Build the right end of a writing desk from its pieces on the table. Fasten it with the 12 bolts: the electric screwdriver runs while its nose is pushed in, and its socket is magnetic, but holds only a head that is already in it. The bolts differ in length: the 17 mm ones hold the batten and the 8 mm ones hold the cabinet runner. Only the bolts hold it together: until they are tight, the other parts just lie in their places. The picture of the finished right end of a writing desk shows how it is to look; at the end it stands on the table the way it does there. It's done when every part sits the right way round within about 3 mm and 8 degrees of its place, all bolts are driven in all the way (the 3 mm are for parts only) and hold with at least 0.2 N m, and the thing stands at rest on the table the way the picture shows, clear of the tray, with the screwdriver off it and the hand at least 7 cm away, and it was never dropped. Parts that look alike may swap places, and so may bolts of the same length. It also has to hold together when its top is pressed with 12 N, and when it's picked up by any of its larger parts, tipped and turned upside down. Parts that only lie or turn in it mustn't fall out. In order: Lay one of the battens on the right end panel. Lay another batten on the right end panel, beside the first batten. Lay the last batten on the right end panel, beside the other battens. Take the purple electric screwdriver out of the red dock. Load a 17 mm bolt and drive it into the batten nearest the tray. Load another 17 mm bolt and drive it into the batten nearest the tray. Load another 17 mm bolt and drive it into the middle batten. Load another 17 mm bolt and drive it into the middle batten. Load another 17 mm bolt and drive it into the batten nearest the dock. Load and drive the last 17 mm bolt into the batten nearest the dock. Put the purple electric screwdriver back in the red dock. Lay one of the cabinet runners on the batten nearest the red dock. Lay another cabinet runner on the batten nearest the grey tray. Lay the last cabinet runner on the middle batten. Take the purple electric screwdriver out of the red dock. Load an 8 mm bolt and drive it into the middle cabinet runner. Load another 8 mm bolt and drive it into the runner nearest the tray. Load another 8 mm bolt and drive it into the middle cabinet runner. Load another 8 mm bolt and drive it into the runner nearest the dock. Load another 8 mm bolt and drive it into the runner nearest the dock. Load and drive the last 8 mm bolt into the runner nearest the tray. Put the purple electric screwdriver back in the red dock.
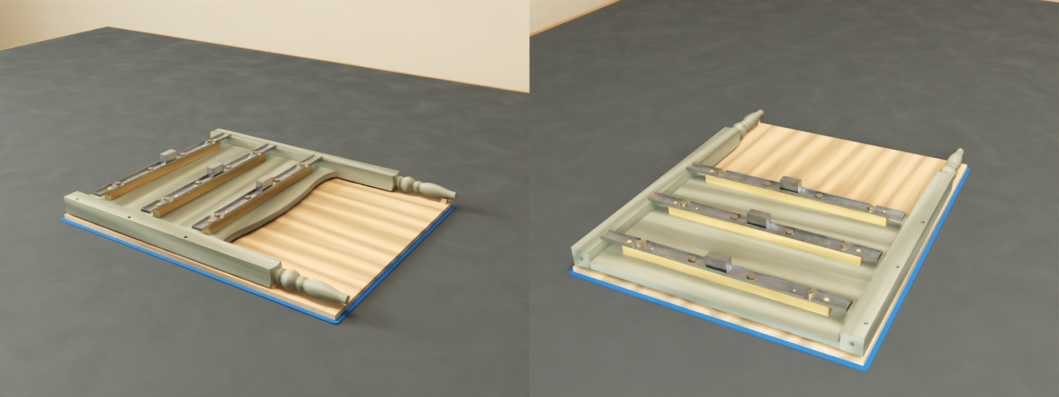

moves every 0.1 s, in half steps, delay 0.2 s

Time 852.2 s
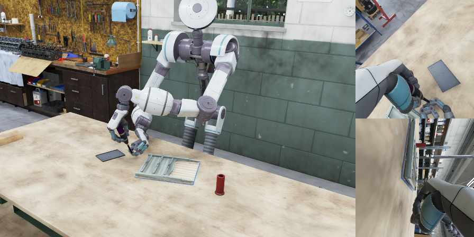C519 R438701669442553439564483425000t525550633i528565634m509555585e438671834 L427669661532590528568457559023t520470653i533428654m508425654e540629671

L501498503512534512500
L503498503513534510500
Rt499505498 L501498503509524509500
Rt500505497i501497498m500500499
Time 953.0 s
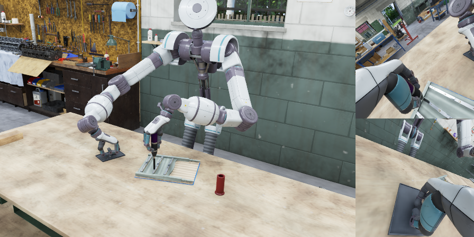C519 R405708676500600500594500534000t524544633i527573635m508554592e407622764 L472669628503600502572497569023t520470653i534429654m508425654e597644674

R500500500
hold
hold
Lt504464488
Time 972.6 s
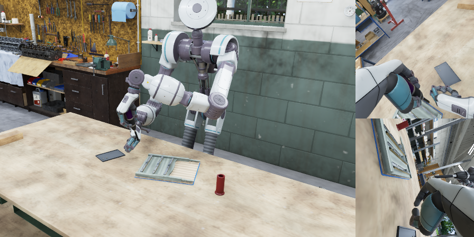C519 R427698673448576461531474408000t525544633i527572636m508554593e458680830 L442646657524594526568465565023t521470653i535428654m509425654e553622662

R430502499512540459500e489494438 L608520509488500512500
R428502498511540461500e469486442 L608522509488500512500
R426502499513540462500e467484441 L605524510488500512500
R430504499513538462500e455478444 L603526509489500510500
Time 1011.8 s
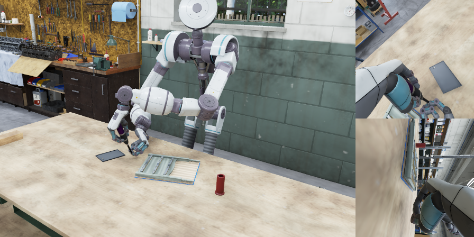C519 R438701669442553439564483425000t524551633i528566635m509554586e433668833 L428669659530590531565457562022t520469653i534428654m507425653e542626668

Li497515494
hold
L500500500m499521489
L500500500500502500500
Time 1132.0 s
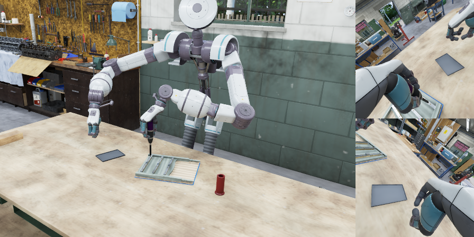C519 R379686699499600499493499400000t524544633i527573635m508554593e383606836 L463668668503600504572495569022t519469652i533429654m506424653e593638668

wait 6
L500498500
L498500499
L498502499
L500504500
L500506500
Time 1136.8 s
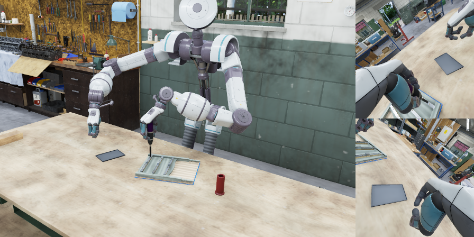C519 R380687699499600500493500400000t524544633i527573635m508554593e383606836 L464670668503600505572495569022t518469652i532430654m506424653e590651680

L501506498t504465488
hold
L500504500i498514495
hold
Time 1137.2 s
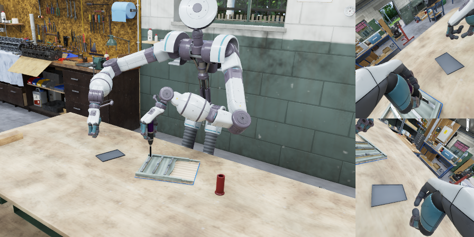C519 R379686699499600499493499400000t524544633i527573635m508554593e383606836 L464670668503600504572495569022t518469652i532430654m506424653e590651680

hold
L500504500
hold
L500506500
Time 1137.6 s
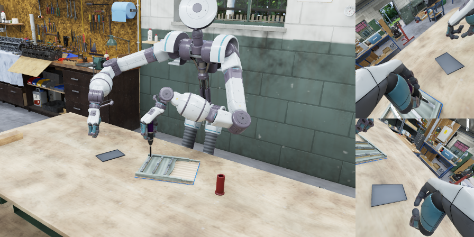C519 R379686699499600499493499400000t524544633i527573635m508554593e383606836 L464670668503600504572495569022t518469652i533430654m506424653e590651680

hold
hold
hold
hold
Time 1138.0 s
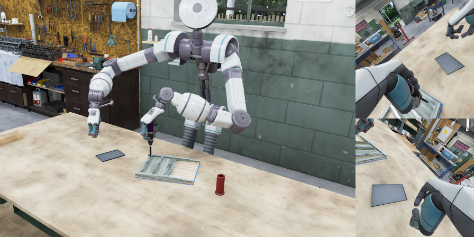C519 R379686699499600499493499400000t524544633i527573635m508554593e383606836 L463670668503600504572495569022t518469652i533430654m506424653e590651680

hold
Li497514494
Lt505465488
hold
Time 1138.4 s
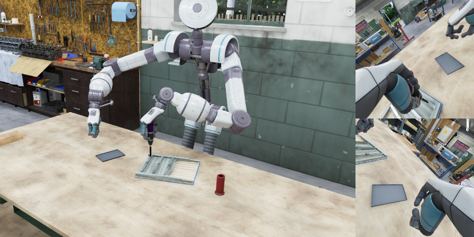C519 R379686699499600499493499400000t524544633i527573635m508554593e383606836 L463670668503600504572495569022t518469652i533430654m506424653e590651680

hold
hold
hold
L500506500
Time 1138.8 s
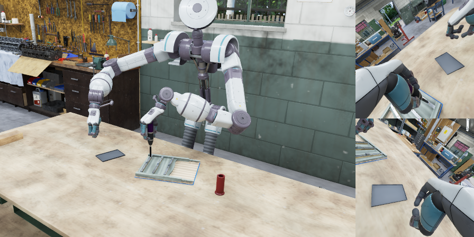C519 R379686699499600499493499400000t524544633i527573635m508554593e383606836 L463670668503600504572495569022t518470652i532430654m506424653e590651680

hold
hold
L501506498
L501508498
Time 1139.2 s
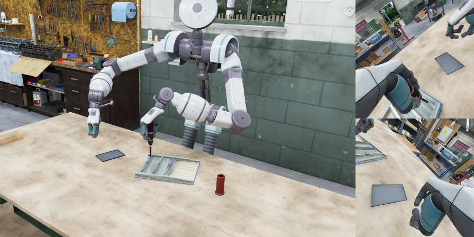C519 R379686699499600499493499400000t524544633i527573635m508554593e383606836 L463671668503600504572495569022t518470652i532430654m506425653e590651680

hold
hold
hold
hold
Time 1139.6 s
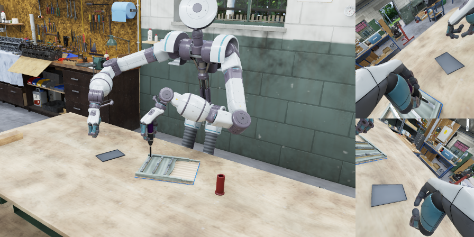C519 R379686699499600499493499400000t524544633i527573635m508554593e383606836 L463671668503600504572495569022t518470652i532430654m506425653e591651680

L502508501
hold
hold
hold
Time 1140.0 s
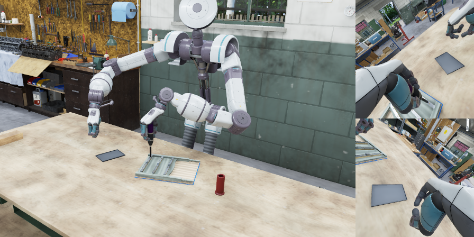C519 R379686699499600499493499400000t524544633i527573635m508554593e383606836 L464671668503600504572495569022t518470652i532430654m506425653e591652680

L500508500500500500500
hold
hold
Lt505464488
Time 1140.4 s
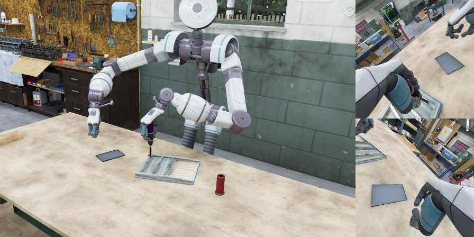C519 R379686699499600499493499400000t524544633i527573635m508554593e383606836 L463671668503600504572496569022t518470652i532430654m506425653e591652680

hold
hold
L501508498t502464488
Lt494465487i498517493m502520489
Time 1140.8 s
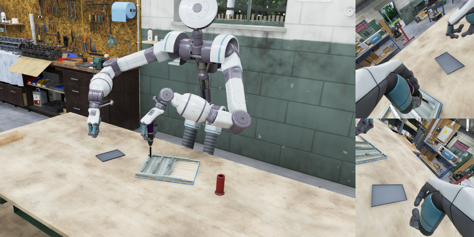C519 R379686699499600499493499400000t524544633i527573635m508554593e383606836 L464671668503600503572496570021t527469653i532428654m506427653e591652680

hold
Lt494465488m501520490
Lt499464488i497515494m497519491
L502508501i498512495m496518492
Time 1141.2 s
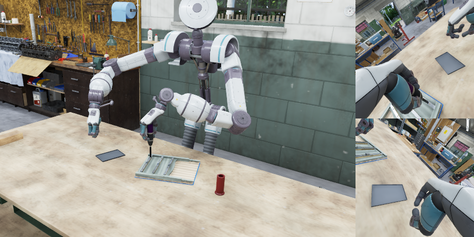C519 R379686699499600499493499400000t524544633i527573635m508554593e383606836 L463671668503600503572496569023t519471652i533431653m512424653e591652680

Lt505463488i498511496m497519491
Lm498521490
hold
Lt506463488
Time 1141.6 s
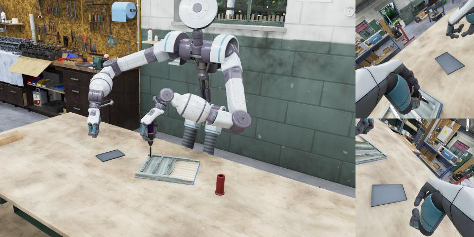C519 R379686699499600499493499400000t524544633i527573635m508554593e383606836 L463671668503600503572496569023t516470652i533431653m510423653e591652680

hold
hold
L502500501t507463488
L502492501
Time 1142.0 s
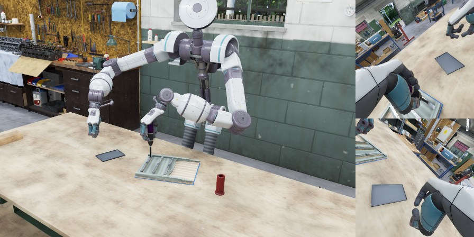C519 R379686699499600499493499400000t524544633i527573635m508554593e383606836 L463671668503600503572496569023t517470652i533431654m509424653e591652680

L500486500i498512495
L500486500
L500484500
hold
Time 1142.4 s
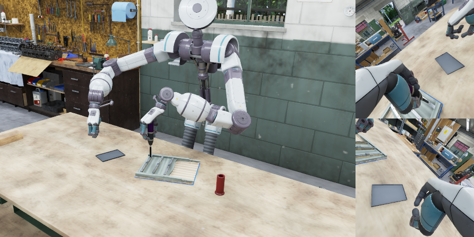C519 R379686699499600500493499400000t524544633i527573635m508554593e383606836 L463670668503600504572496569023t519470652i533430654m509424653e591652680

hold
hold
hold
hold
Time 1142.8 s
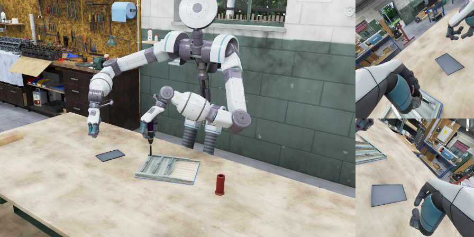C519 R379686699499600499493499400000t524544633i527573635m508554593e383606836 L464669668503600504572495569023t520470652i534430654m509424653e590651680

hold
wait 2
Lt505463488
hold
hold
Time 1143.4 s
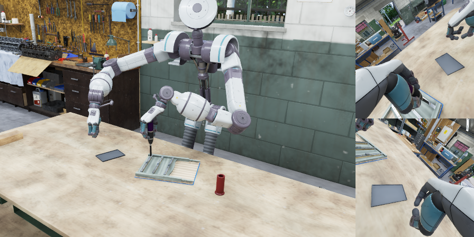C519 R379686699499600499493499400000t524544633i527573635m508554593e383606836 L464669668503600504572495569023t520470652i534430654m509424653e590651680

Li497514494m498522489
Lt503464488
hold
hold
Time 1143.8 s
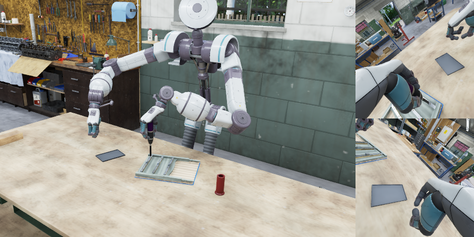C519 R379686699499600499493499400000t524544633i527573635m508554593e383606836 L464669668503600504572495569022t521470653i534430654m509424653e590651680

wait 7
Lt502464488
hold
hold
Li497513495
hold
hold
hold
hold
hold
hold
L501496498
L502488495
L508480486
L517476472t501464488
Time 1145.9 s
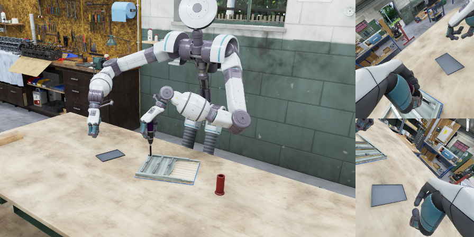C519 R379686699499600499493499400000t524544633i527573635m508554593e383606836 L464668668503600504572495569023t521470653i533429654m509424653e590651679

L527476455
L537480438
L545484424
L549488417
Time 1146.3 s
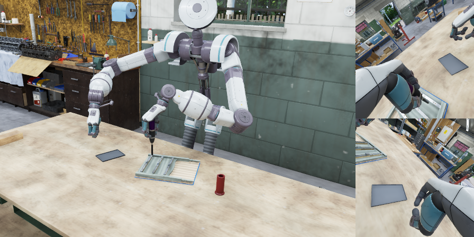C519 R379686699499600499493499400000t524544633i527573635m508554593e383606836 L468664661503600504572495569023t521470653i533430654m509424653e595647676

L550488415e550466481
L550490415
L550490415
L551490416
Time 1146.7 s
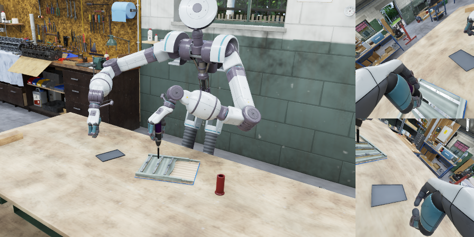C519 R379686699499600499493499400000t524544633i527573635m508554593e383606836 L477662645503600504572495569023t521470653i533430654m509424653e603642674

L548488418
L542490427
L534492439
L526494457497498501500
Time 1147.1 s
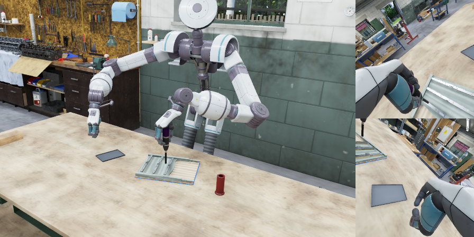C519 R379686699499600499493499400000t524544633i527573635m508554593e383606836 L489660626503600504572495569023t521470653i533430654m509424653e613635671

L515494476
L507496490
hold
hold
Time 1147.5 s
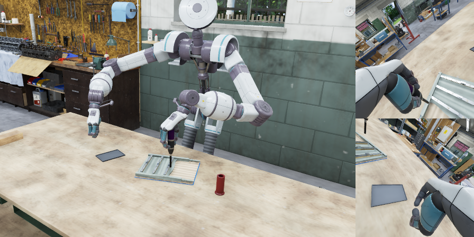C519 R379686699499600500493499400000t524544633i527573635m508554593e383606836 L494659618502600503572496570023t521470653i533430654m509424653e616633671

hold
hold
hold
Li498512495
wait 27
Li497511496
hold
hold
hold
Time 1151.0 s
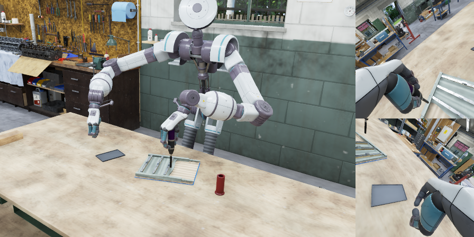C519 R379686699499600499493499400000t524544633i527573635m508554593e383606836 L494659617502600503572496570022t521470653i534430654m509424653e616633671

Li498512495
hold
hold
Li497511496
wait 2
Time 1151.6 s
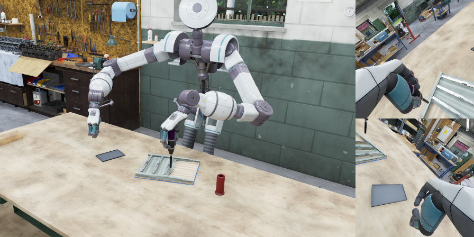C519 R379686699499600499493499400000t524544633i527573635m508554593e383606836 L494659617502600503572496570022t521470653i534430654m509424653e616633671

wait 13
L500494500
L501490498t501464487
L505480498
L513470495t501464488
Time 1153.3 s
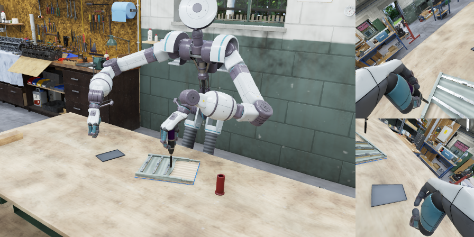C519 R379686699499600500493499400000t524544633i527573635m508554593e383606836 L494659617502600503572496570023t521470653i533429654m509424653e616633670

L528462486500502500500e522474490
L545464479
L565470468
L576478462
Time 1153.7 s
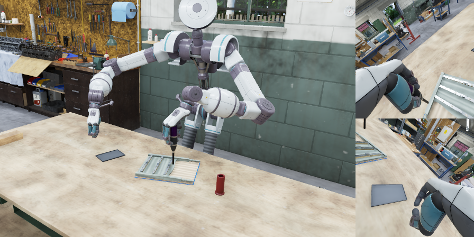C519 R379686699499600499493499400000t524544633i527573635m508554593e383606836 L499652615503600503572496569023t520470653i533429654m509424653e620629669

L585484457
L588486456
L590488457i498511496
L590486457
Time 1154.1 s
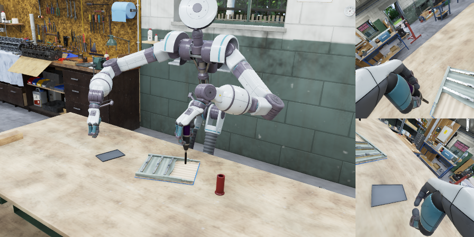C519 R379686699499600499493499400000t524544633i527573635m508554593e383606836 L517649606502600503572496569023t520470653i533429654m509424653e634622671

L588486456501500498500
L587488458
L586490460
L584492459
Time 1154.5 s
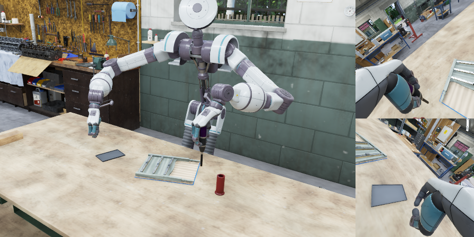C519 R379686699499600499493499400000t524544633i527573635m508554593e383606836 L535647597503600503572496569023t520470653i534430654m509424653e646614674

L573498465e542464514
L559504472
L538510484
L519510491
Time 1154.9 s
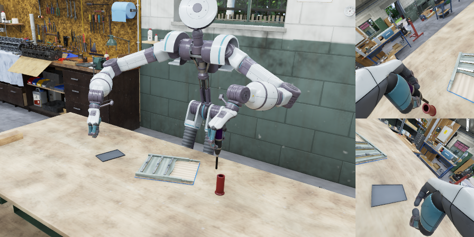C519 R379686699499600499493499400000t524544633i527573635m508554593e383606836 L550646590503600503572496569023t520470653i534430654m509424653e653609677

L506504496
hold
hold
hold
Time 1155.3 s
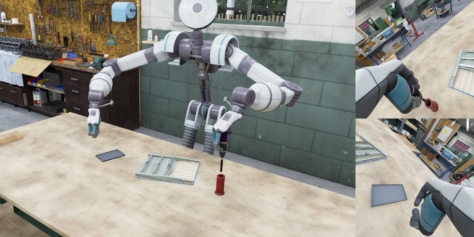C519 R379686699499600499493499400000t524544633i527573635m508554593e383606836 L554648588503600503572496569023t520470653i534430654m509424653e656607678

Li498510496
hold
L500498500
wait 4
L502502501
L502506501
L502514501499500502500
L503522499
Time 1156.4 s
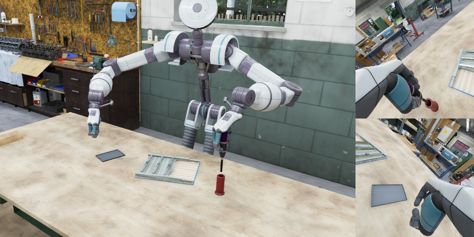C519 R379686699499600499493499400000t524544633i527573635m508554593e383606836 L554649588503600503572496569022t520470653i534430654m509424653e656607679

L503534499499500502500
L502544501
L502552501
L500552500
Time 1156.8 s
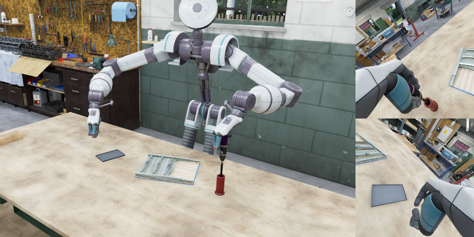C519 R379686699499600499493499400000t524544633i527573635m508554593e383606836 L554655588502600503572497569022t520470653i534430654m509424653e657609680

L499548502
L500540500
L502534501
L499530502
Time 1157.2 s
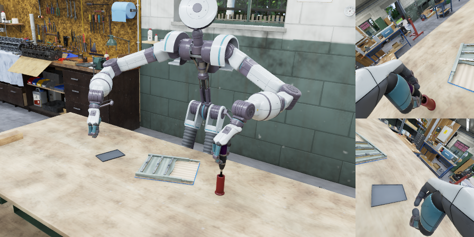C519 R379686699499600500493499400000t524544633i527573635m508554593e383606836 L554666588501600503572497569022t520470653i534430654m509424653e656613682

L499524502
L500516500
L500508500
L500502500
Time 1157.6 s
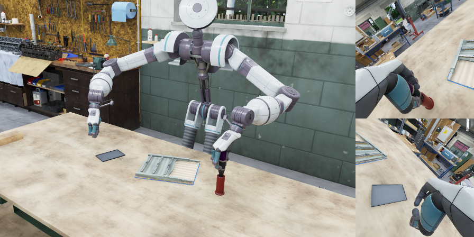C519 R379686699499600500493499400000t524544633i527573635m508554593e383606836 L554673588502600503572497569022t520470653i534430654m509424653e655616682

hold
hold
hold
hold
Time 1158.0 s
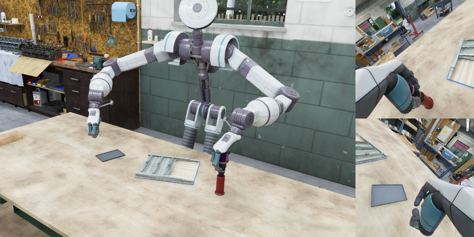C519 R379686699499600500493499400000t524544633i527573635m508554593e383606836 L554674588501600503572497569022t520470653i534430654m509424653e655616682

L500500500i498509496
L500504500
L500508500
L500508500
L499508502
L500498500
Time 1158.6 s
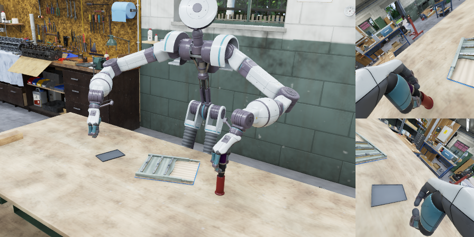C519 R379686699499600500493499400000t524544633i527573635m508554593e383606836 L554675588501600503572497569022t520470652i534429654m509424653e655617683

L501496503
hold
hold
hold
